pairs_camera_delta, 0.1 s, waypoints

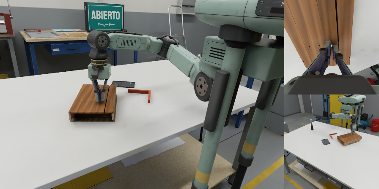R -182 11 871, -5 92 40, 100 6 -2, 5. Base. Camera 460, 5 -91 -40

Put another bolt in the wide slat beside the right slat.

position x=+0 y=+1 z=+0 rotation rx=+0.0 ry=-0.2 rz=+0.5 grip=+2 | base forward=+0 left=+0 turn_left=+0.0
